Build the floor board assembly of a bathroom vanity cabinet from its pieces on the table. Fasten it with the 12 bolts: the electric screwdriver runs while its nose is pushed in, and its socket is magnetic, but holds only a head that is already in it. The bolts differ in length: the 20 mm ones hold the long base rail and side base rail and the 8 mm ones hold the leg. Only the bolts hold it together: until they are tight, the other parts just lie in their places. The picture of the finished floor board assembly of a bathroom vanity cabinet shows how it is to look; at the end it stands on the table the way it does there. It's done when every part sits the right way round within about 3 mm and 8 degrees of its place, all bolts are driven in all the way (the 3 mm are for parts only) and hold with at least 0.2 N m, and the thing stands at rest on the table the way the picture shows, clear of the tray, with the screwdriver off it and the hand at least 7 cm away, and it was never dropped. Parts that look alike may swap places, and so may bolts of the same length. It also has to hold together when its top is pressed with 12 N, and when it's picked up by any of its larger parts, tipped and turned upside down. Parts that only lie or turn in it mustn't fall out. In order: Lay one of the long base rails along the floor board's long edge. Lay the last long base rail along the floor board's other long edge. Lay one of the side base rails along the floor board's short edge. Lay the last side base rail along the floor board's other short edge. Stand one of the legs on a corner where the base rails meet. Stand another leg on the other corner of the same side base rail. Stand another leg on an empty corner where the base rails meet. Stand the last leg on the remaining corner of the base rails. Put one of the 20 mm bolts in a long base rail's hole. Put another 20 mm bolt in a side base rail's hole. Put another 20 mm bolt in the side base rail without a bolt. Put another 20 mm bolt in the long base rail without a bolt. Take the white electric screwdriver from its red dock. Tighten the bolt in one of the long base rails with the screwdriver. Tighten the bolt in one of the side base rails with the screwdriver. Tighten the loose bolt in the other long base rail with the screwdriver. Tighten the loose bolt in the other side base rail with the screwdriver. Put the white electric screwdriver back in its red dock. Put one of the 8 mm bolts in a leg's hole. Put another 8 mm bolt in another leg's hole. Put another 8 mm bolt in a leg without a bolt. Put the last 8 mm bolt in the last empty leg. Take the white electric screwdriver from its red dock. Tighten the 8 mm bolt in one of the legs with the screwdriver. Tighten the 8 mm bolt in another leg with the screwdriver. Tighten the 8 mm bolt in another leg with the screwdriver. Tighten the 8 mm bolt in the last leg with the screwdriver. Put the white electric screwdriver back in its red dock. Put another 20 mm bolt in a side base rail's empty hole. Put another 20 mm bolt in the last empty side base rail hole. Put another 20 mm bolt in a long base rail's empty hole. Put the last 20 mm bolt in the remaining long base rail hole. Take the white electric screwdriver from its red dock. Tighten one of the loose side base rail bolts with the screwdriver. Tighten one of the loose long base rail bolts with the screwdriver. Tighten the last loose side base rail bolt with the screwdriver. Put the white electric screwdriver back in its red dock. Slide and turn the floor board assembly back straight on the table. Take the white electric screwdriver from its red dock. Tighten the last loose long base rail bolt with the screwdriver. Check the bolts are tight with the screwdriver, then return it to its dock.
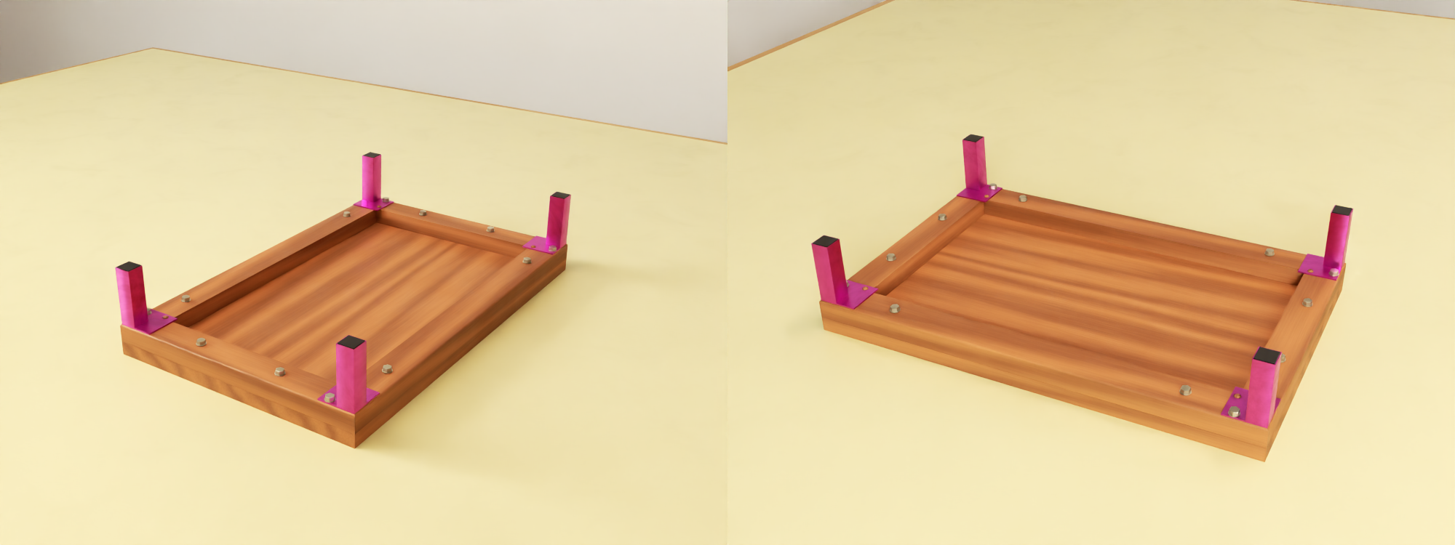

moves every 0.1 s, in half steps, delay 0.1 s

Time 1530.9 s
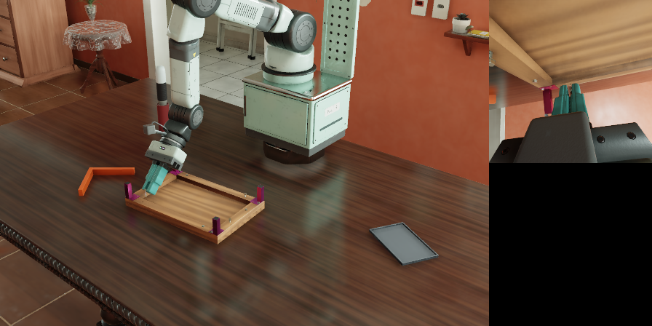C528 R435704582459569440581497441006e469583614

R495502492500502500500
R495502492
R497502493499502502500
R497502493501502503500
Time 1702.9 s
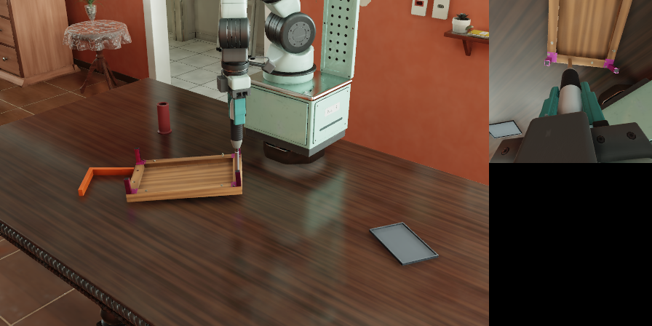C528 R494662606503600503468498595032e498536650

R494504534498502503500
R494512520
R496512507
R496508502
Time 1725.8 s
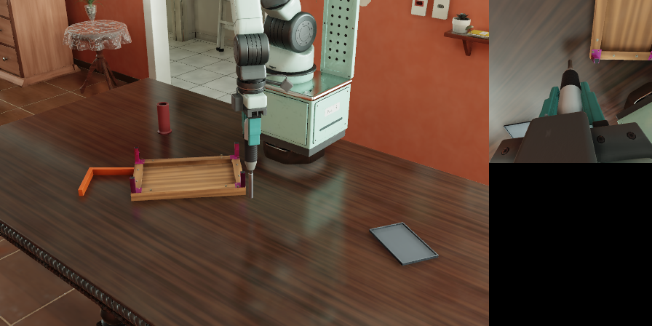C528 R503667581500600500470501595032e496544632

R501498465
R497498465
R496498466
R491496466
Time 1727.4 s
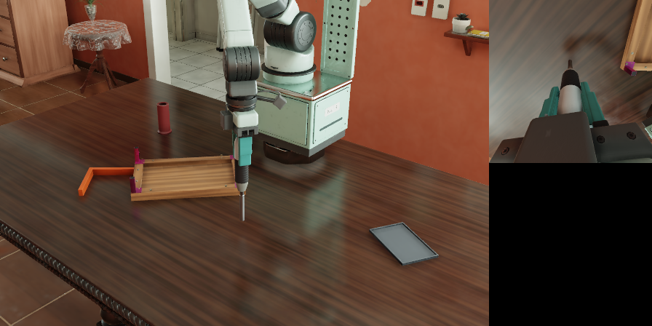C528 R497667554500600500470500595032e490556617

R497500486
hold
hold
hold
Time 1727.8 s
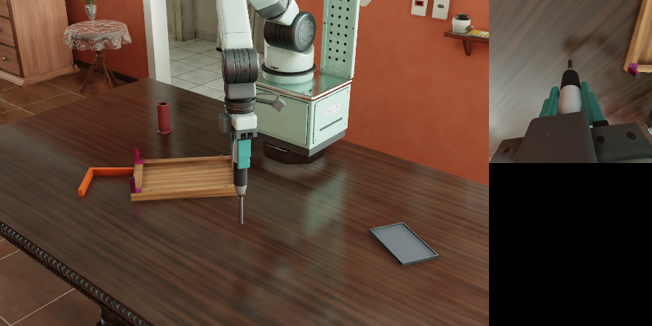C528 R496667551500600500470501595032e490558616

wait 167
R500492500
R499482502
R499468502
R497458501
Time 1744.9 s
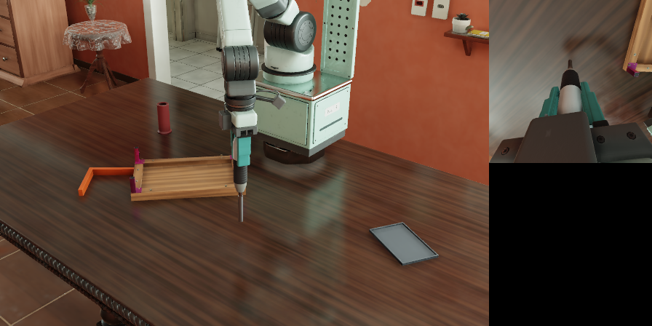C528 R496665552500600499470501595032e490557616

R493448503500502500500
R486444507500504500500
R469450515500510500500
R449464524500516500500e485484533
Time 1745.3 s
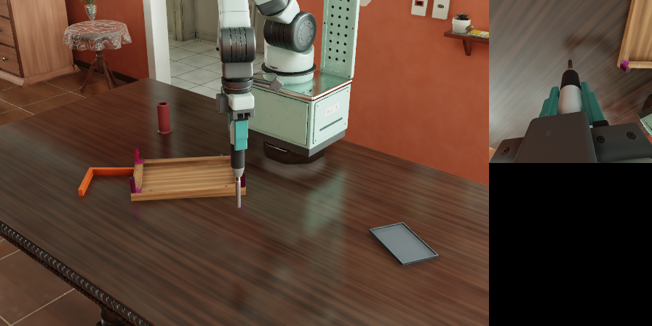C528 R494654553500600499472501596032e492553621

R430478533500522500500
R418488542500526500500
R412490550500530500500
R413490556502530501500
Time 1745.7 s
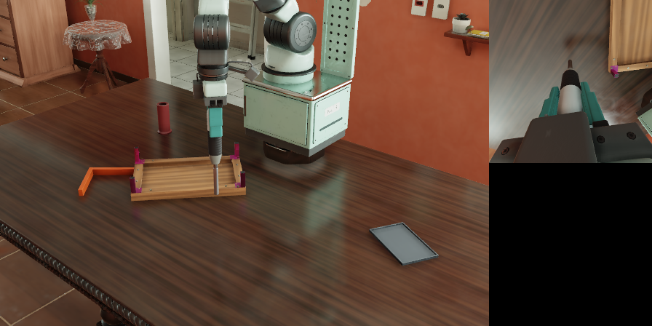C528 R479650560500600499488501599032e489550629

R413490563502530501500
R416490567500530500500e481490547
R421488570500530500500
R424488572500530500500
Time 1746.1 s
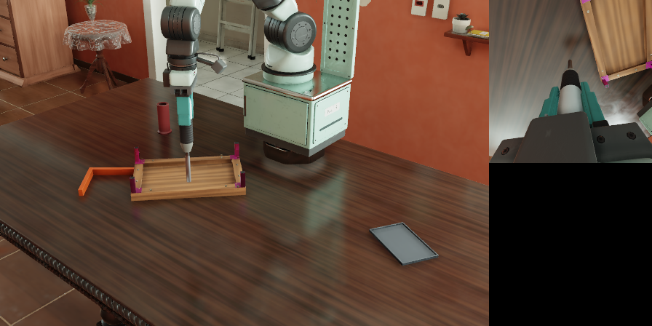C528 R462649573500600499510501600032e485547638

R426488573500528500500
R423488578500530500500
R431486579502530501500
R437486585502530501500e498490544
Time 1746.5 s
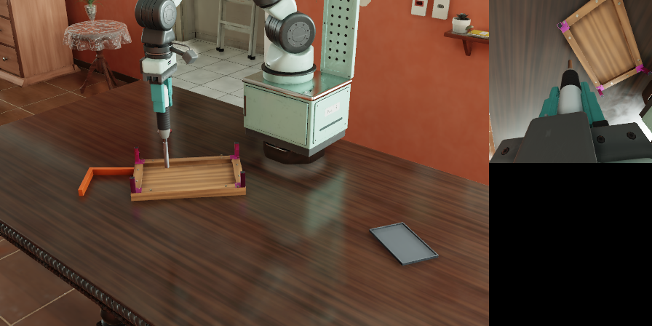C528 R446646589500600499531500595032e483545646

R444486585500530500500
R444486593500532500500
R453488591500530500500
R455492595502530501500
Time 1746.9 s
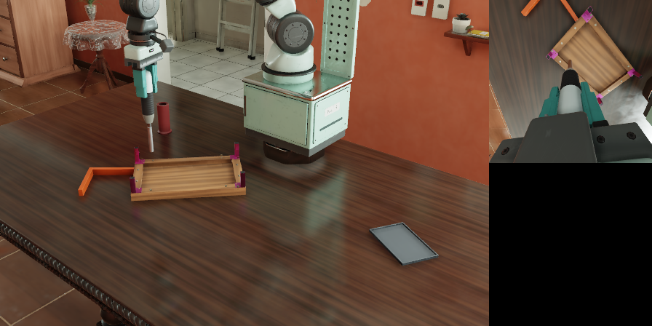C528 R435644608500600500551500586032e484543655

R458492597502530501500
R462490599500532500500
R468488601500532500500e506492542
R473488600500532500500
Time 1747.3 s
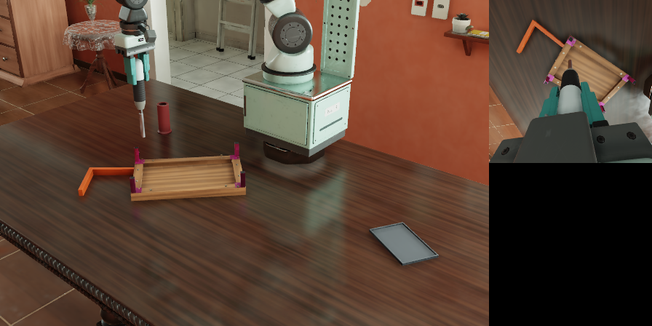C528 R426642628500600500569500572032e485541663

R479486598500532500500
R483486596500530500500
R487486601502532501500
R493488603502532501500
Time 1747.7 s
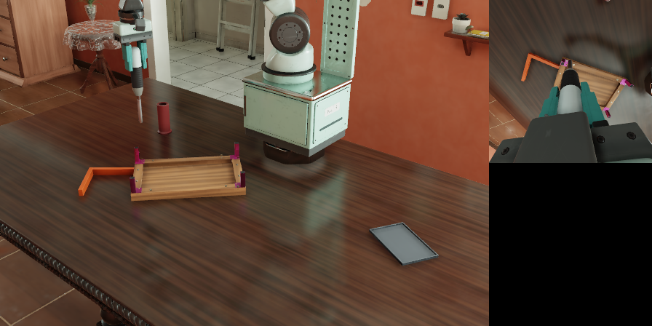C528 R422640649500600499583500555032e487539670

R500490603500532500500
R505490606500534500500
R510488605500532500500
R514486602500532500500
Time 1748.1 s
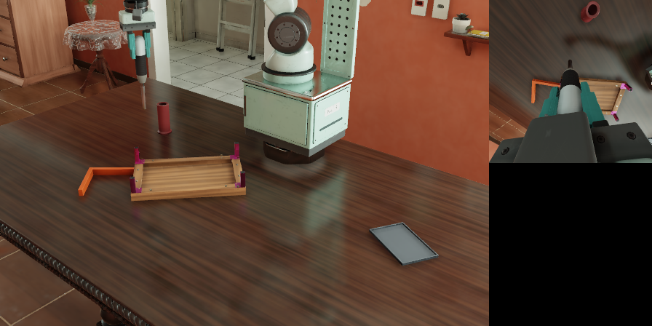C528 R423638670499600500594501534032e491537676

R518486600500532500500
R522488598501532498500
R526494591501530498500
R528502578502526501500e515496524
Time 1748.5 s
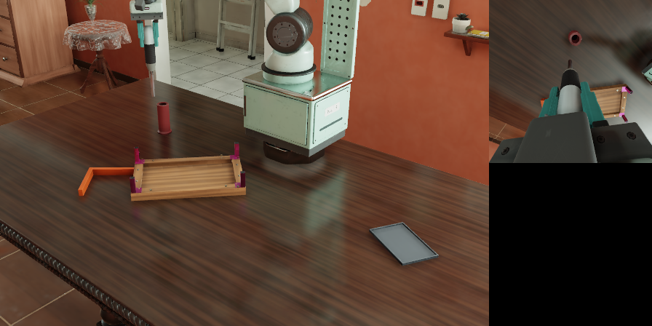C528 R427636691500600500599500512032e495536680

R522512557502520501500
R515518539500514500500
R508520517
R504516505500502500500
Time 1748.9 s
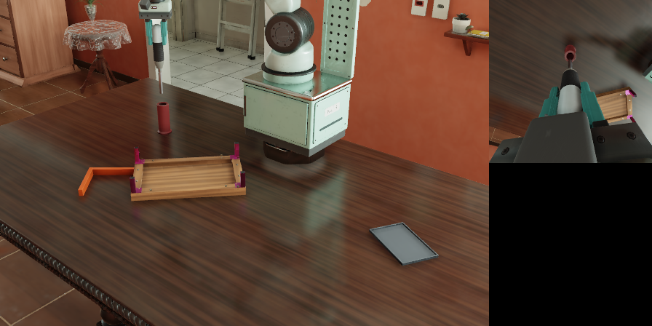C528 R431639702499600500600501498032e497536684

R500508500
hold
hold
R500498500
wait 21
R500500500
R500504500
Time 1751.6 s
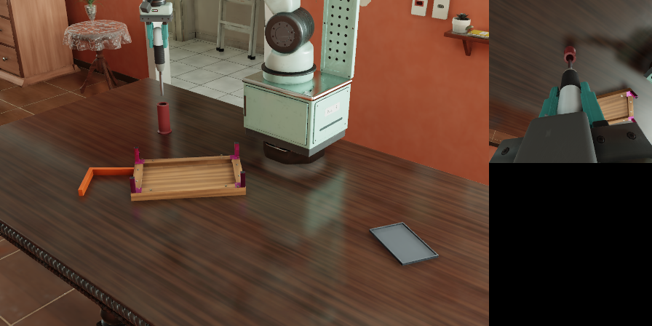C528 R431641702499600500600501498032e496536685

R500510500
R500520500
R499532502
R499548502
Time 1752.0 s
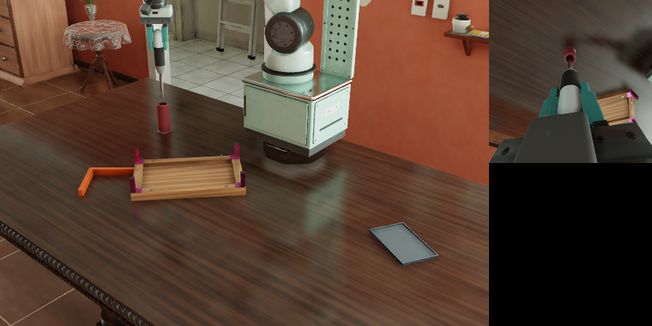C528 R431643702499600500600501498032e495537685

R499560502
R500568500
R500570500
R500566500
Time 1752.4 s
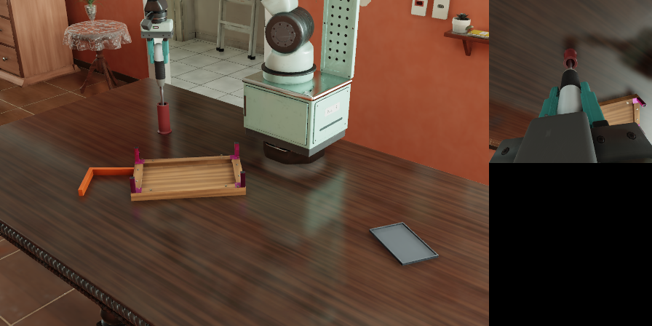C528 R431655702499600500600501498032e488541688

R500558500
R501544498
R501534498
R500522500
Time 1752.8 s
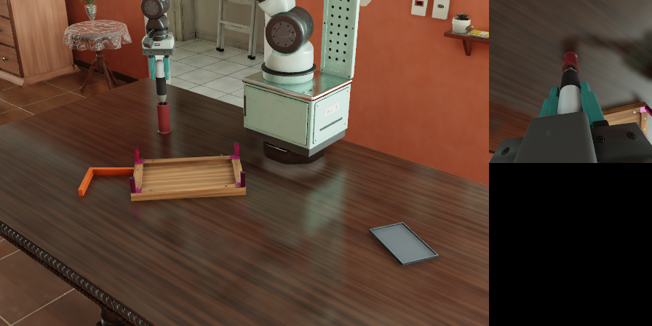C528 R431668702500600500600500498032e480546690

R500514500
R502508501
R500504500
R500502500
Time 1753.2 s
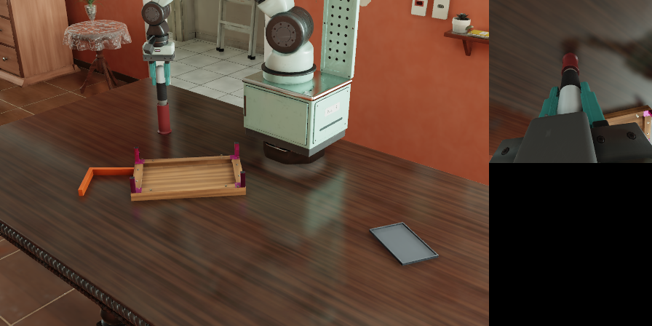C528 R431672702500600501600501498032e478548690

hold
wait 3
R501504498498500499518
hold
hold
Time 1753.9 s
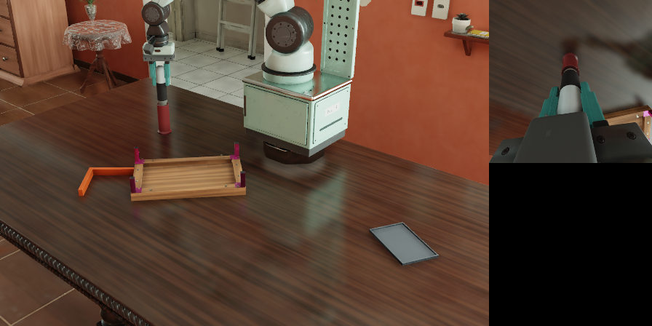C528 R431672703500600500600500498032e478548691

hold
hold
hold
hold
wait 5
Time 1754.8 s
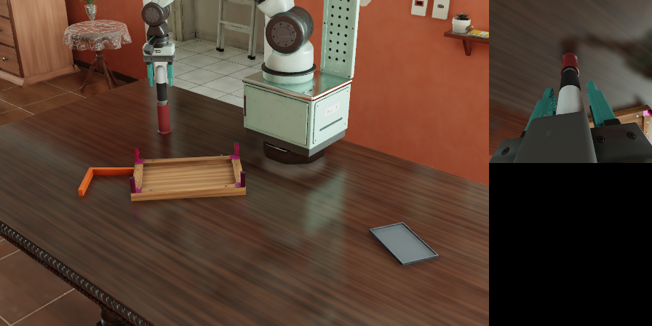C528 R431672702500600500600500498050e478548691

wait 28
R500494500
R500486500
R500470500
R500452500e534476496
R500432500
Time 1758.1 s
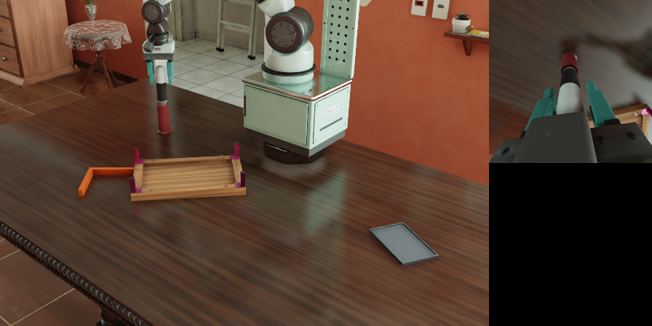C528 R431670702500600500600500498050e479547690

R499420497
R497416486500494500500
R494424470500488500500
R491438451500480500500
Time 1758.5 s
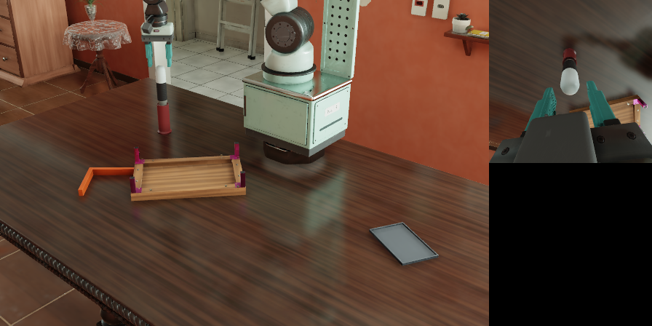C528 R431654701500600500600500499050e489540687

R489452433500472500500
R489460421500466500500
R489464414500464500500
R492470414500462500500
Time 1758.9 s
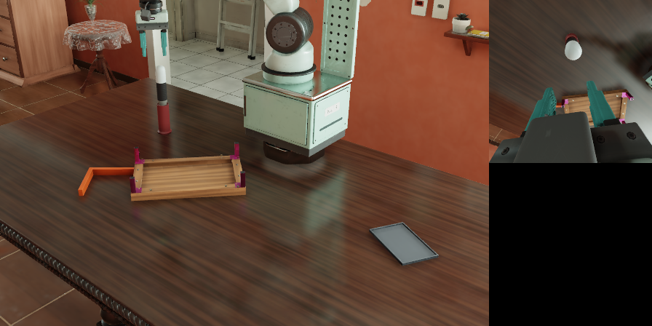C528 R429643689499600500598501518050e494536681

R499478413500462500500
R506484413500464500490e508494484
R514490413500464500500
R518496414498462499500
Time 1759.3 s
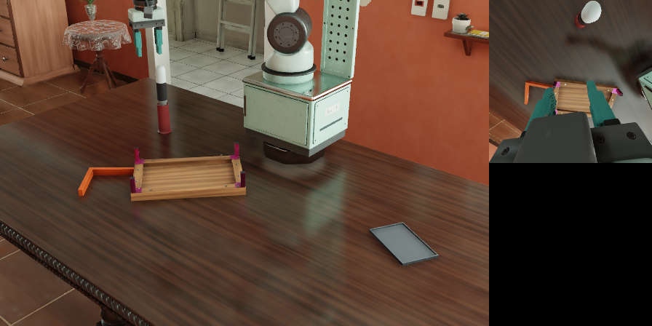C528 R428638671499600500590501543050e497535676

R522498414498462499500
R524498415500462500500
R524498415500462500500
R526498412500462500500
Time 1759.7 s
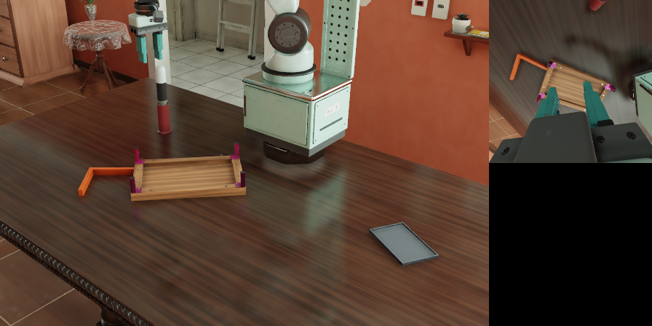C528 R433637653500600500575500566040e498534672

R525500414500464500500
R525500411500464500500
R524500413498462499500
R523506417498464499500
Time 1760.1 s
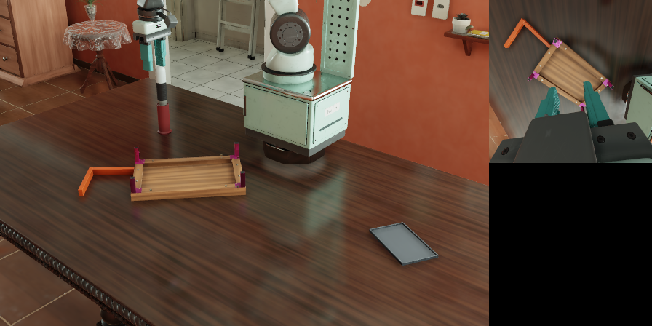C528 R438637635500600500555500584040e498534667

R525520421500466500500e473512483
R525538433500470500500
R526556445500472500500
R527570455498476499500
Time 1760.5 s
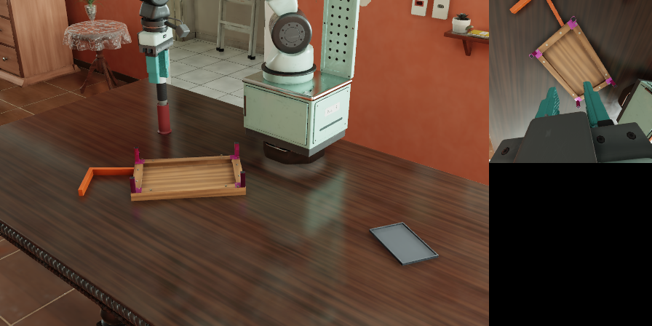C528 R443641619500600500533500594040e493536663

R531584460498480499500
R530588465499482502500
R533590464499480502500
R533588464500480500500
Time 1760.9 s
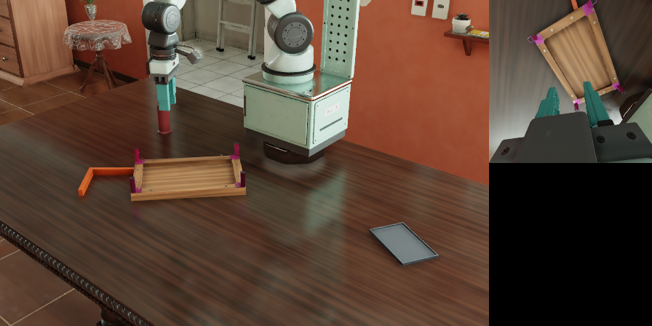C528 R449657610500600500518500598040e484542656

R532588466500480500500
R532592466500480500500
R530592469500480500500e464554438
R526590471500482500500
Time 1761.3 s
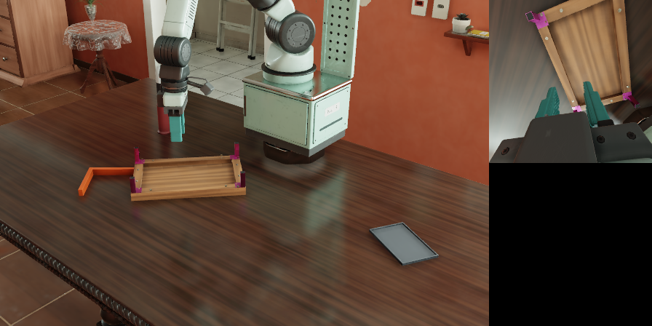C528 R455676603500600500503500600040e476551644

R520586473499486502500
R515576477499490502500
R509562482500492500500
R504546491
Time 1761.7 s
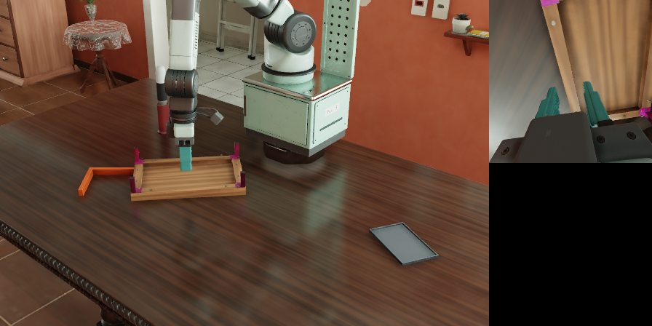C528 R460694597500600500492500600040e471562631

R502528497
R501514498
hold
hold
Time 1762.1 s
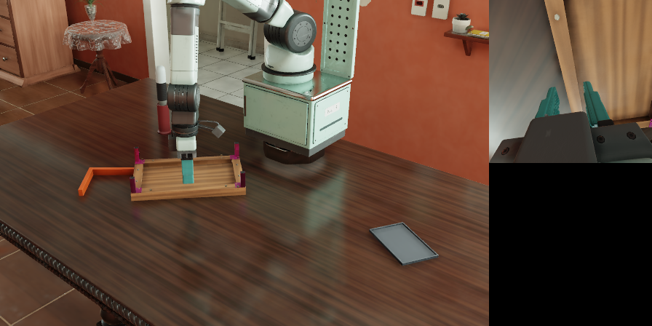C528 R461701596500600500490500600040e470568626

hold
hold
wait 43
R500504500
R500512500
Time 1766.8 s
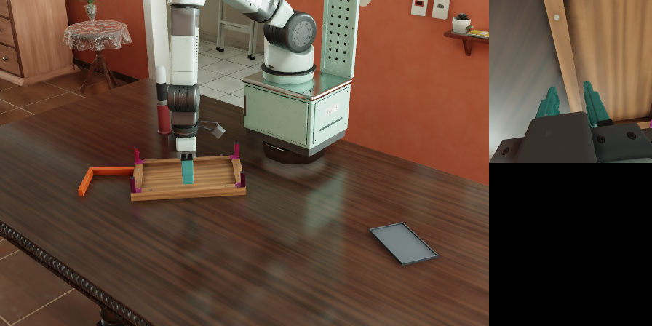C528 R461701596500600500490500600040e470568626

R500524500
R497534501
R497538501
R499532502
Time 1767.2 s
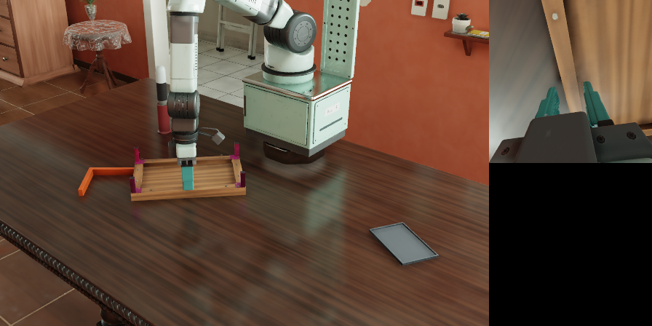C528 R460707596500600500490500600040e469571623

R500524500
R500514500
R500508500
hold
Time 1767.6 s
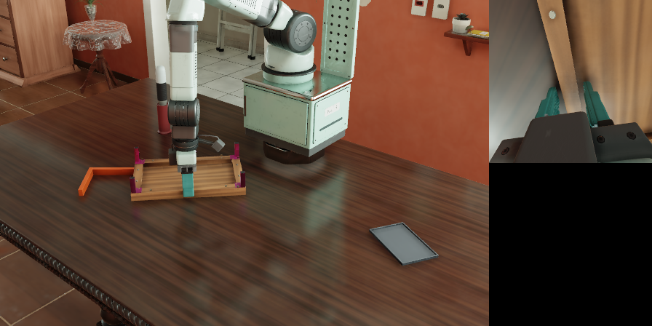C528 R460711596500600500490500600040e468575620

hold
R500498500499500502460
hold
R500500500
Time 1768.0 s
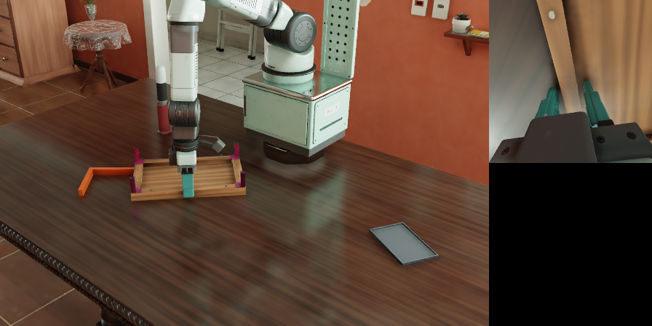C528 R460711596499600500490500600040e469575619

hold
hold
hold
hold
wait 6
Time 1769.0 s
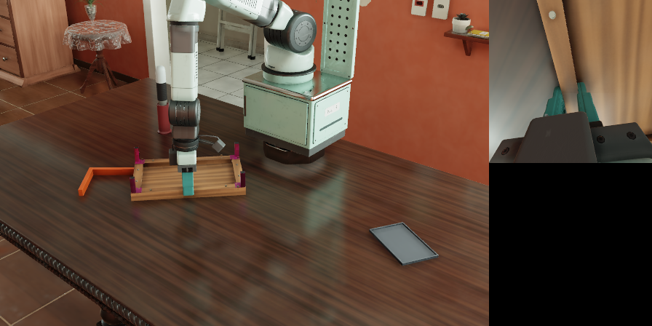C528 R460711596499600500490500600023e469575619

R502502497
R504502493500502500500
R507502486500504500500
R511502476500506500500
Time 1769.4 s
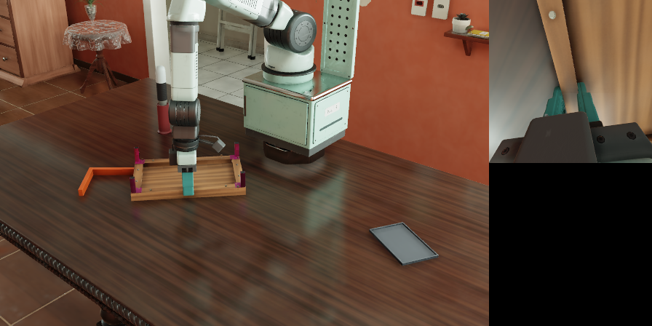C528 R460711596499600500491500600023e469575619

R514502471501508498500
R515500469498508499500
R516500468498508499500
R515500467498510499500
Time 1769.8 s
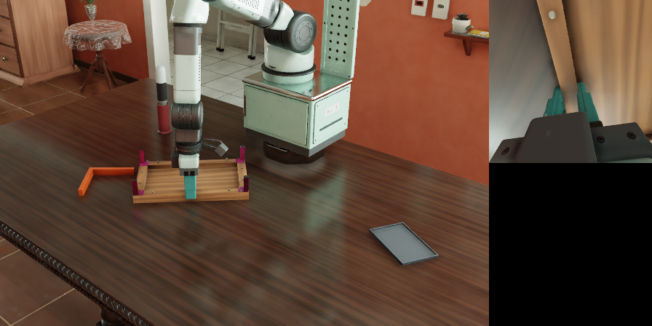C528 R463711591500600500495500600023e471576616

R510500466500512500500
R507500464498514499500e501510491
R500500467498516499500
R495500468498518499500
